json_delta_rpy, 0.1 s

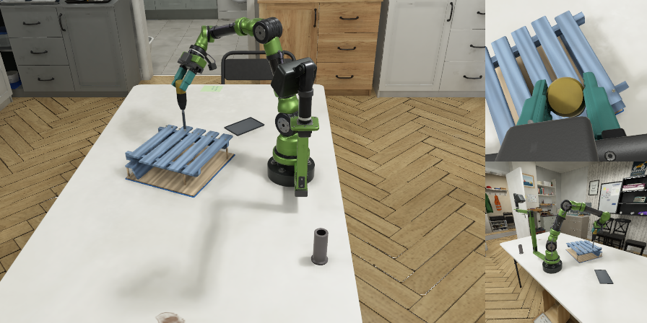R 410 -153 283, 45 55 -70, 77 -64 0, 36. Camera 27 1501 971, 8 -85 -52, -100 -8 -3

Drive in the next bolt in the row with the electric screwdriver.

{"arm": {"position": {"x": -0.4, "y": 0.6, "z": -1.2}, "grip": 0.00}}
